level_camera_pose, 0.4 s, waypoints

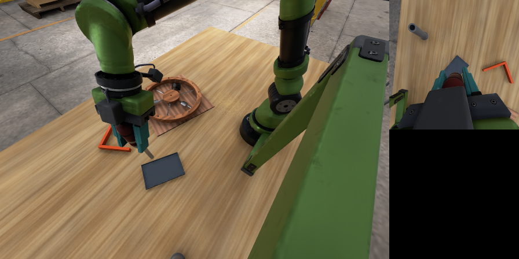R -140 281 151, -11 93 -35, -95 0 30, 39. Camera 534, 0 83 55, 100 0 0
R465570288489593465405500530039

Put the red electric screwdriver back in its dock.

R471568264498592462400501507029
